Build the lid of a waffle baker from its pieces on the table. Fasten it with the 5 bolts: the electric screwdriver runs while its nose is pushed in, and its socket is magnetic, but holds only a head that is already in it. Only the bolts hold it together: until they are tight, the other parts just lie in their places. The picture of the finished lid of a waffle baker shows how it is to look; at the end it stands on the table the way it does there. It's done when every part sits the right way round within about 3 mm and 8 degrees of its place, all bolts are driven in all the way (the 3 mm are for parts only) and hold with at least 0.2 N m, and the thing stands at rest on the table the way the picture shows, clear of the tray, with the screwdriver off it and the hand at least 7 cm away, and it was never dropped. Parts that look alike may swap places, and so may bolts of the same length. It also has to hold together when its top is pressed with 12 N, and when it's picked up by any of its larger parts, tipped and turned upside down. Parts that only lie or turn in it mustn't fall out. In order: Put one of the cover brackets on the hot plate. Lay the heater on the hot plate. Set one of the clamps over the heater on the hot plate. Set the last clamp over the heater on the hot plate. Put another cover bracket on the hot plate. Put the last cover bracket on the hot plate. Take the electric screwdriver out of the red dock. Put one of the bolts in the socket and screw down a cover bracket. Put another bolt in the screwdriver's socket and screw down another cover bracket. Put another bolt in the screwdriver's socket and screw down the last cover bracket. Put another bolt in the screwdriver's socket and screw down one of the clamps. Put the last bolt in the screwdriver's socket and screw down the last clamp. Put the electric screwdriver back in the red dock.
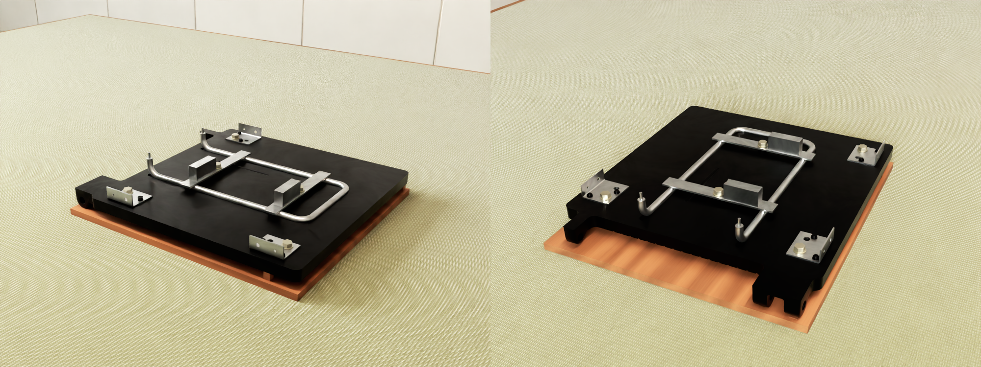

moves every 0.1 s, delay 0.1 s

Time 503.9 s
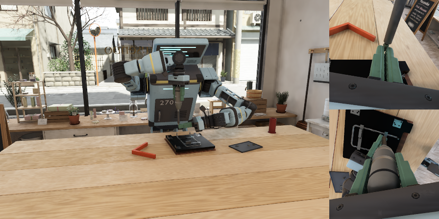C511 R520545536500600499432500573037e444508542 L519582536401517503503499600003e631571585

R500505500
R500505500
R500506500 L500497500
R500506500 L500497500500500503500
L499497500500500505500
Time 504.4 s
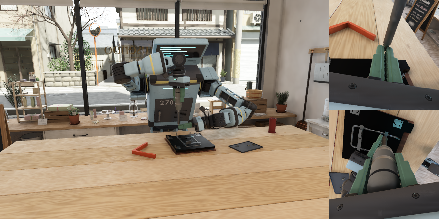C511 R520547536500600499432500573037e444509542 L519582536402518503503499600003e631571585

L499497500500500507500
L499497500500500508500
L499498501500500508500
L500498500500500508500
L500498500500500507500
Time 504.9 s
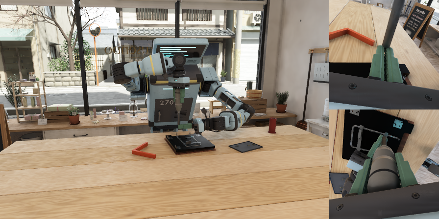C511 R520547536500600500432500573037e444510542 L519582536400507503503499600003e628577588

hold
hold
R499499500
R499498500
R499497501
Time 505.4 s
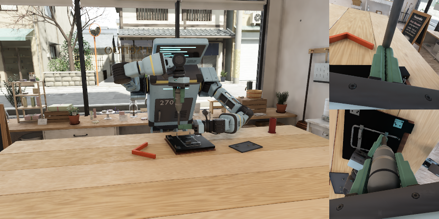C511 R520547536500600500432500573037e444509542 L519582536400501503503499600002e627580589

Re500495501
hold
hold
hold
R500498500
